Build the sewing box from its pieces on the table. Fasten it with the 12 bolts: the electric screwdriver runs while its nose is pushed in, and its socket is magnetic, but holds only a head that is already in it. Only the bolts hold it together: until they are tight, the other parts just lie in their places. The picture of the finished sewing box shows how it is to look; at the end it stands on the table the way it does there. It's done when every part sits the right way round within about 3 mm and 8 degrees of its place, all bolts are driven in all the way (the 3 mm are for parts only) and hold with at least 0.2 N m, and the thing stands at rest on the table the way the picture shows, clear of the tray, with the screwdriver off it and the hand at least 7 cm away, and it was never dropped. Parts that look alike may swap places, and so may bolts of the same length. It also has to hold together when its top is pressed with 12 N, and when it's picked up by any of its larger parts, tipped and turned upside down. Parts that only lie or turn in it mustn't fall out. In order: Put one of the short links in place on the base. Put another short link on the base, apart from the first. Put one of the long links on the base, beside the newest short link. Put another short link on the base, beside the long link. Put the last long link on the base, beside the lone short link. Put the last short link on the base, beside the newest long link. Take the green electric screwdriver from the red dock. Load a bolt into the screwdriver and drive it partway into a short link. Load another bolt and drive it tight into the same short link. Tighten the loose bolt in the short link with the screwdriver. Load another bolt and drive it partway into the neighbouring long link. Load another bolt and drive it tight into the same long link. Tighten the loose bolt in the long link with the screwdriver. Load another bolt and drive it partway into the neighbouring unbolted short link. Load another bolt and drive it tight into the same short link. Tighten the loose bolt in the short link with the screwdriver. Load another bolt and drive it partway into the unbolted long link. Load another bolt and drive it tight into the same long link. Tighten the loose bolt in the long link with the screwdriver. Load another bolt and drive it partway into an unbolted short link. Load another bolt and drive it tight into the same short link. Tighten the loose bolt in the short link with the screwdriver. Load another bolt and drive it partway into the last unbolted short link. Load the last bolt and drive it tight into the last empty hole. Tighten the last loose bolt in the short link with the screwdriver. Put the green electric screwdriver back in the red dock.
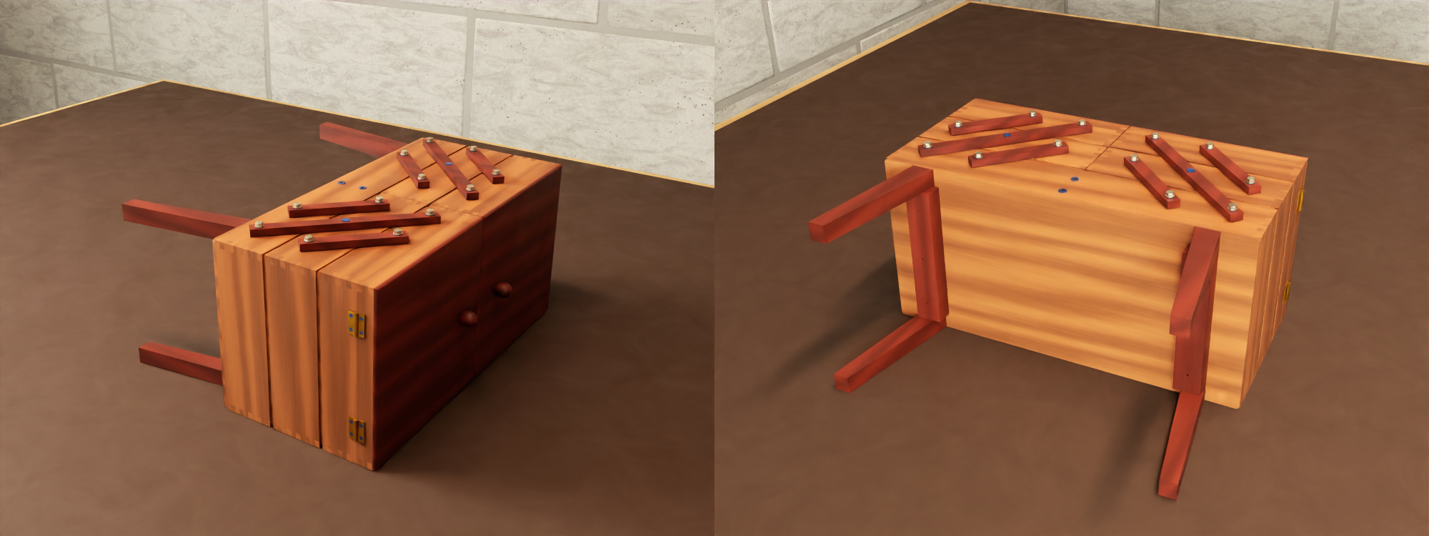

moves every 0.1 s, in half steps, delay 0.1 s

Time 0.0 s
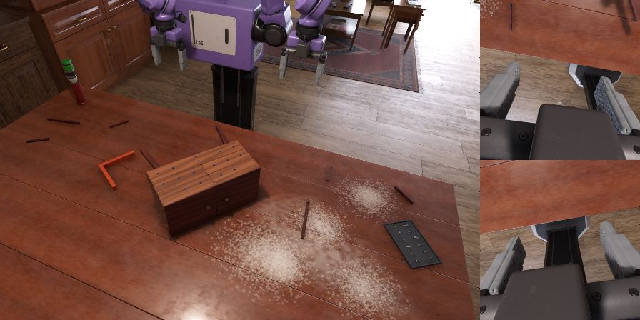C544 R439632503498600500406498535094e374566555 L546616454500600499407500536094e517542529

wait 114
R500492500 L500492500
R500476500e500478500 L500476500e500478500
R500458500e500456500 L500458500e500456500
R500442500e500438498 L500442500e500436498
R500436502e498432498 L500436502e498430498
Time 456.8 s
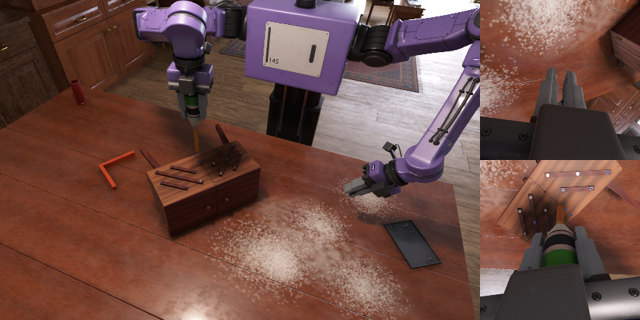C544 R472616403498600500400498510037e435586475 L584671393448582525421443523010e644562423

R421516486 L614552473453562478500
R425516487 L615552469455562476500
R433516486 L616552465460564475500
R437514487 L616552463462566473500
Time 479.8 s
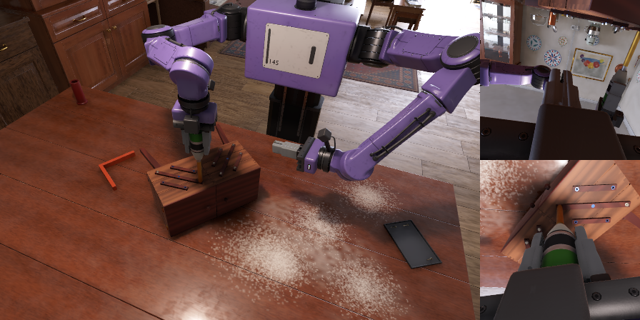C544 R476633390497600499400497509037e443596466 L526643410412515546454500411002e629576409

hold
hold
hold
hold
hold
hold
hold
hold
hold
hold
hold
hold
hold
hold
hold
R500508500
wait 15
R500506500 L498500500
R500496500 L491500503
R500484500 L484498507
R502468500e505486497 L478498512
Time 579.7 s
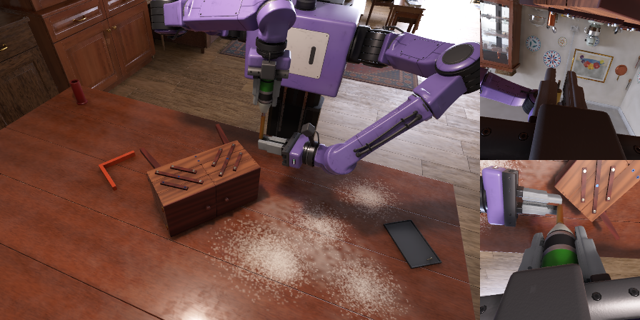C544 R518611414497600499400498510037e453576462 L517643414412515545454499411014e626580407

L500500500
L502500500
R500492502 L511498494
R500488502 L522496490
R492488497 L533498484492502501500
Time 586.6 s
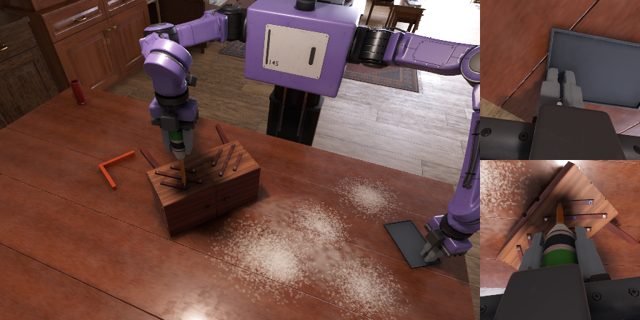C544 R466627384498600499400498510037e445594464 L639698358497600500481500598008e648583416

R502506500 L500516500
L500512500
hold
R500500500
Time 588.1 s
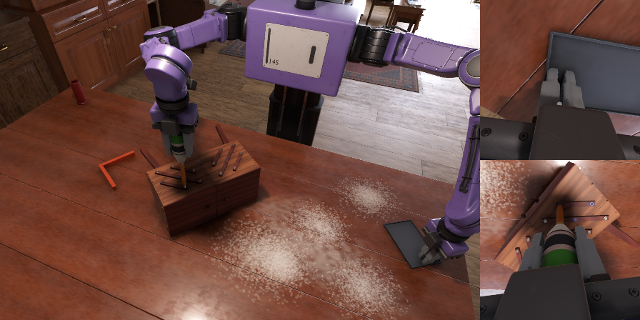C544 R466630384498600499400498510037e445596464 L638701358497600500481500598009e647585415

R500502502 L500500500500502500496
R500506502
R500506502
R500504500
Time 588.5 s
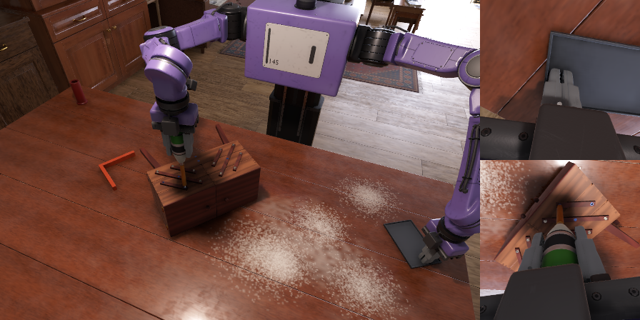C544 R466630385498600499400498510037e445597464 L638701358497600500482499598003e647585415

R502502498
R504502499
R504500503
L502500502
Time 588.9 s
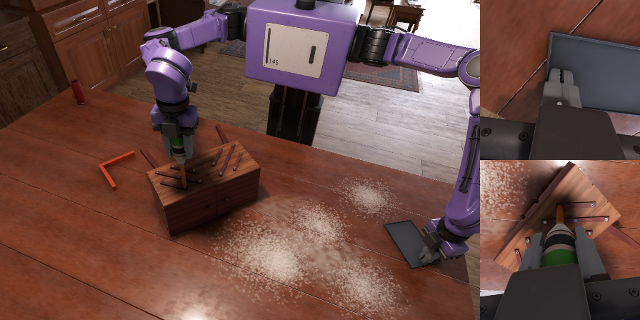C544 R466631384497600500400498510037e445597464 L638701358497600500482500598003e647585415

R499498504 L504500503
R497498504 L506500503
L506500501
R498498502
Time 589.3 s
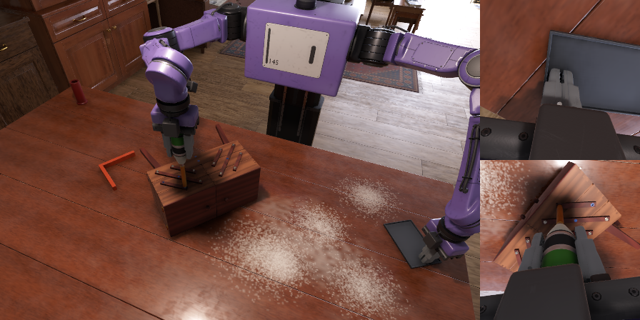C544 R466631385498600499400498510037e444597465 L639701358497600500482500598003e647585415

R498498500 L502500500500498500495
R498498498
hold
R502498498
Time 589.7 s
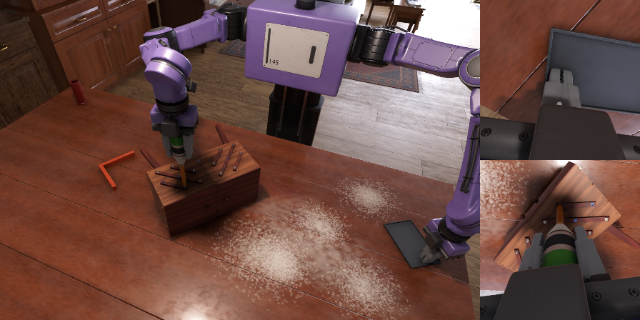C544 R466631385498600499400498510037e445597464 L639701358497600500482500598002e647585415

hold
R502498500
R502500502
hold
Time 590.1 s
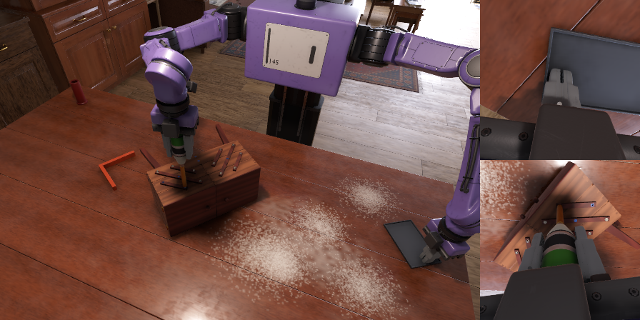C544 R466631384497600500400498510037e445597464 L639701358497600500481500598002e647585415

R500500502
hold
hold
hold
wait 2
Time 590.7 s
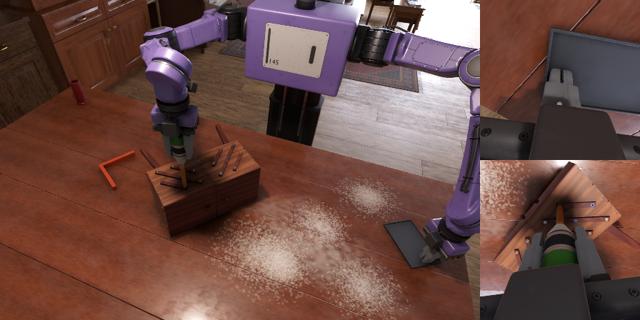C544 R466631385498600499400498510037e445597464 L639701358497600500481500598002e647585415

hold
R500502500
R500506500
R500508500 L500496500
R500510502 L500494500
L500490500e509498508
L500486500
R500508500 L500484500
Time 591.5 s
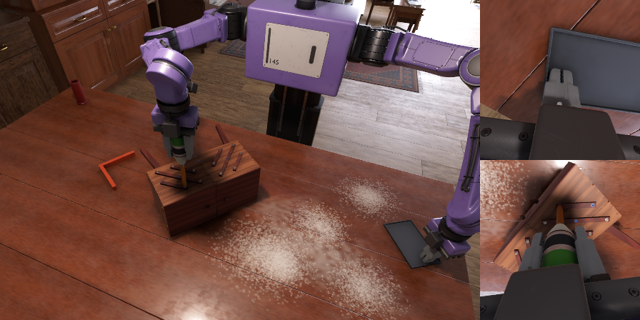C544 R466632385497600499400498510037e444597464 L639700358497600500481500598002e648585416

L500480498
L500480500
L500478500
L500480500
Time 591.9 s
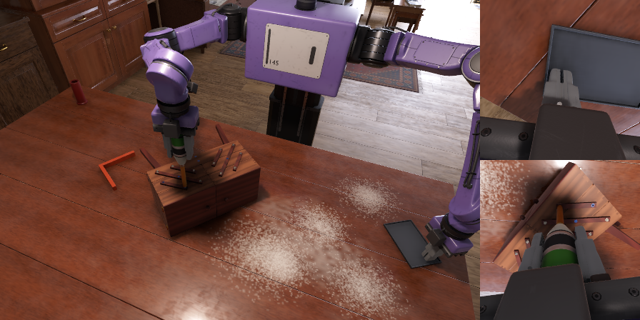C544 R466632385497600499401497510037e445598464 L639697358497600500481500598002e649583417

L498482500
L498486500
L498488500
L500490500
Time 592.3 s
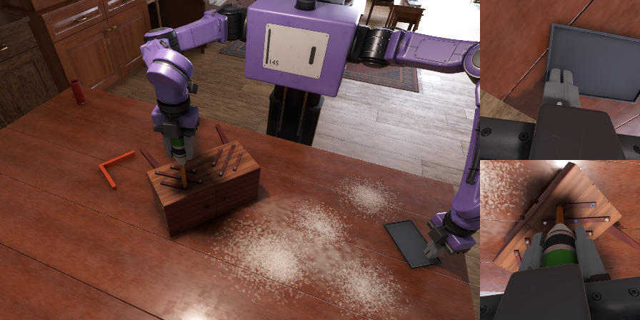C544 R466632385497600499400497510037e445598464 L639694358497600500481500598002e649581418

L500492500
hold
hold
hold
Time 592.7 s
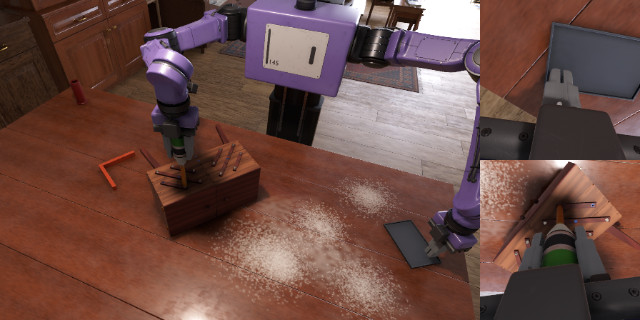C544 R466632385497600499400497510037e445598464 L639693358497600500481500598002e649581418

hold
hold
hold
hold
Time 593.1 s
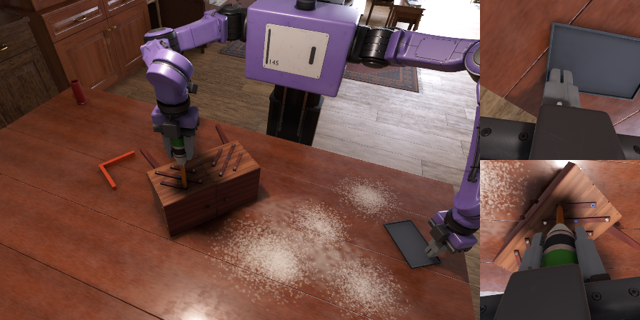C544 R466632385497600499400497510037e445598464 L639693358497600500481500598002e649581418

hold
hold
hold
hold
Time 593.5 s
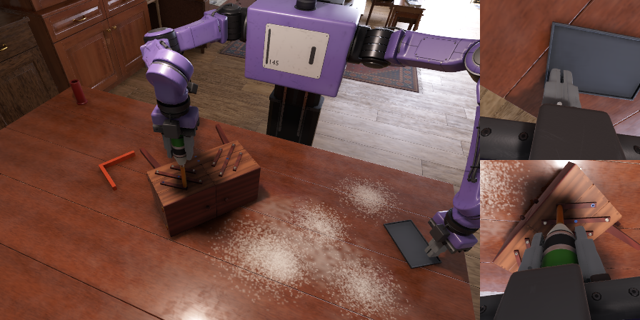C544 R466632385497600499401497510037e445598464 L639693358497600500481500598002e649581418

hold
hold
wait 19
R498504500 L496498501
R498498500 L485488505503492505500
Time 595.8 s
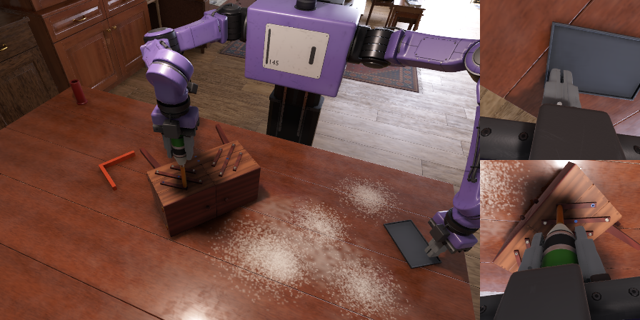C544 R466632385497600499400497510037e445598464 L639693358497600500481500598002e649581418

R498492500 L469478513507480509500
R500486500 L449466524511466516500
R500480502 L433460533517456521500
R502470502 L419454543522448524500
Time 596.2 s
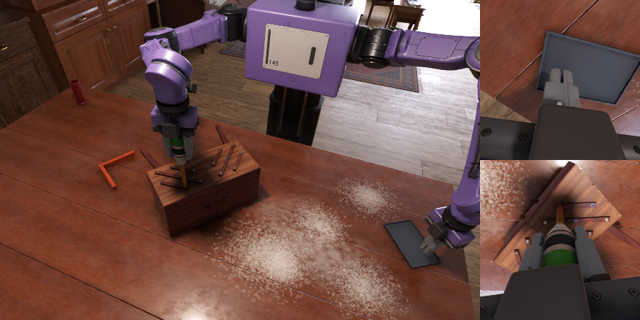C544 R466631384498600500400498510037e445597464 L632689361490599503467494594002e650578420

R505464505 L411450547528442527500
R513464508 L404450550532438528500
R520466512 L400452549536436527500
R533468518e498486502 L398452551540436525500e501484506
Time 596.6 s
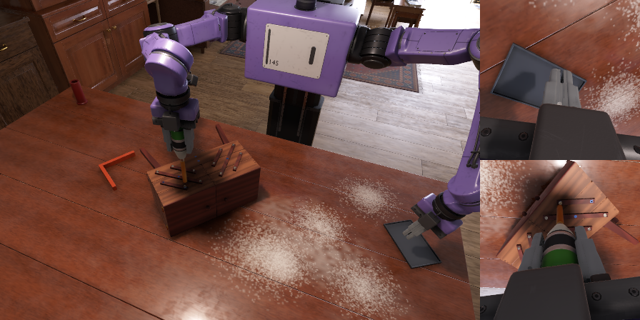C544 R468626385498600499400498510037e445593464 L617681368473596512441474577002e650573421

R543470524 L398454551543438524500
R554470530 L397454553545440522500
R559470535 L399454553547440520500
R562472537 L400454551549442519500
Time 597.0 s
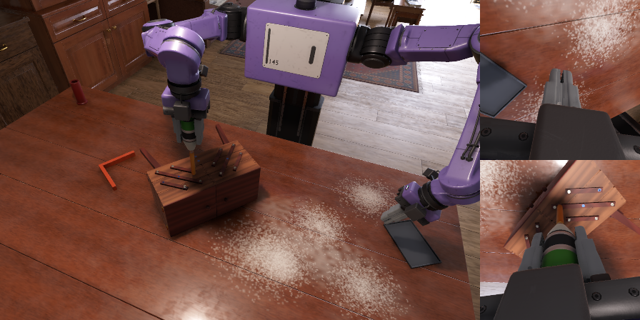C544 R475621389497600499400497510037e444590465 L600673376456587521425451545002e649571422

R564472538 L398454551552444517500
R568472538e504478501 L395454553554448516500
R570472539 L395454553558448514500
R571474537 L395452553561450513500
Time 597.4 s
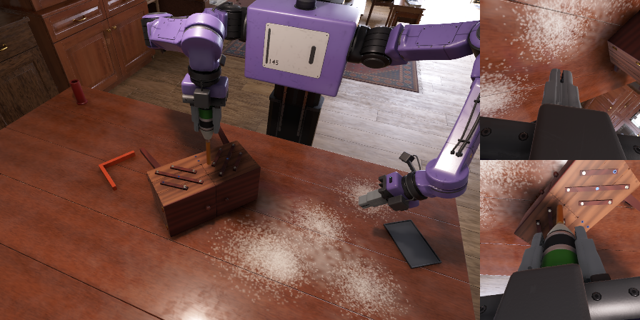C544 R484618395497600499401497510037e444587466 L586667383443577528422439510002e648569421

R569474536 L395452553563452513500
R569474536 L395452553563456511500
R568476538e513474496 L393454552565460509500
R566476538 L393454554568462508500
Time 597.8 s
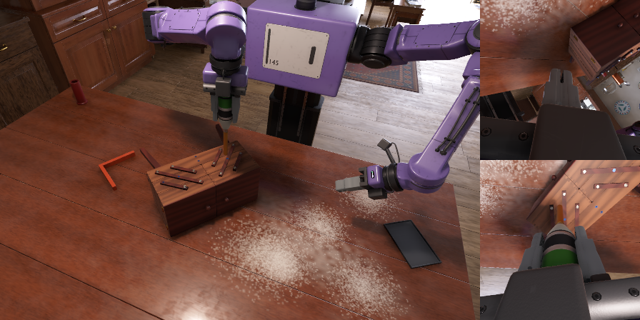C544 R496614401497600499400497510037e446582465 L566658391429560536430438465002e644569419

R565478536 L391456554570464508500
R561478535 L391456556570466506500
R559480533 L388456558572470507500
R554482530e517482493 L388456560574474505500
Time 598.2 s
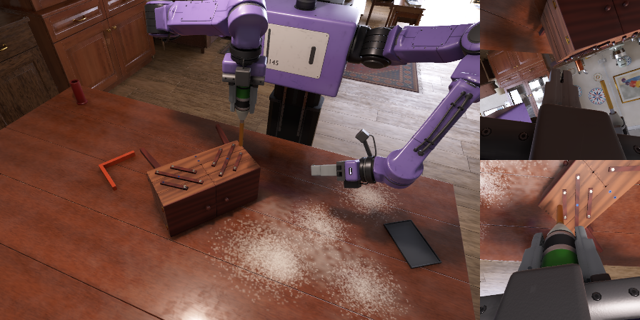C544 R506610407497600499400498510037e448578465 L549651399420543541442456432002e640570416

R548486527 L386456561574476505500
R545488524 L388460558568480504500
R539490521 L395466555562484503500
R533492518 L409478547550490503500
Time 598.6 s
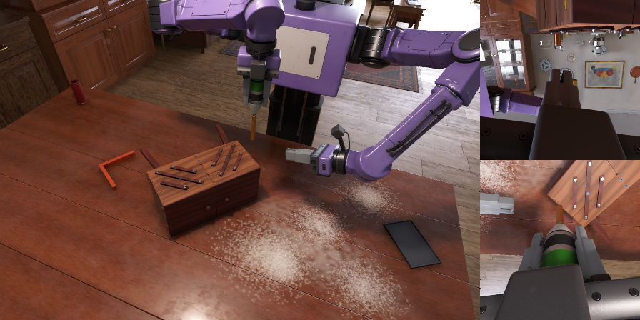C544 R514609411497600499401498510037e451575464 L531644407414524545451484414002e633574411

R526494515 L424486541538492503500
R520498512 L442494530524496502500
R517498509 L460500521
L478500512506498501500
